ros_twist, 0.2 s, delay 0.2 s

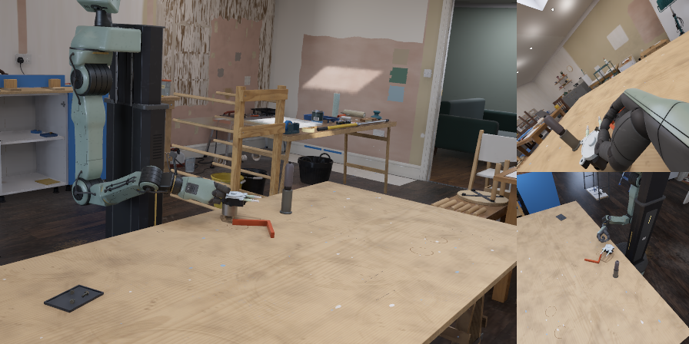R -155 448 114, -96 5 -29, 5 100 1, 0, tips 23 47 128, 25 65 130, 8 54 76, -13 52 68. Base. Camera 1253 1715 615, -76 -61 -22, -63 77 7

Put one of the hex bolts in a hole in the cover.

twist: {linear: {x: -0.033, y: 0.002, z: -0.030}, angular: {x: 0.00, y: 0.00, z: 0.00}}
gripper: {position: 0.000}
thumb: {thumb_x: 0.000, thumb_y: 0.000, thumb_z: 0.000}
index: {index_x: 0.000, index_y: 0.000, index_z: 0.000}
middle: {middle_x: 0.000, middle_y: 0.000, middle_z: 0.000}
ring: {ring_x: 0.000, ring_y: 0.000, ring_z: 0.000}
cmd_vel: {linear: {x: 0.000, y: 0.000}, angular: {z: 0.00}}
